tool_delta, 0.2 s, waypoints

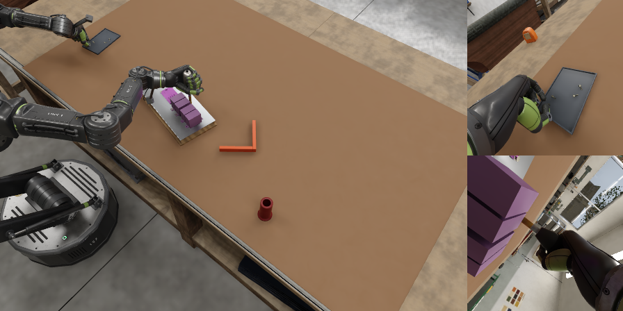R -111 948 887, 86 10 -50, 49 12 86, 0, tips 36 65 102, 20 36 70, 6 35 70, -9 31 65, -22 30 62. L -648 1085 1299, 18 98 11, 35 4 -94, 0, tips 17 -36 107, 18 -58 108, 7 -43 74, -10 -40 66, -21 -38 59. Base. Camera 1863, 0 84 54, 100 0 0

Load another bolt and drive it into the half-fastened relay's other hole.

R501500501500500500500t498505497i501507485m500509489r499510487l501511489 L500500500500500500500t500500500i501500500m500500500r500500500l500499499 B500500500
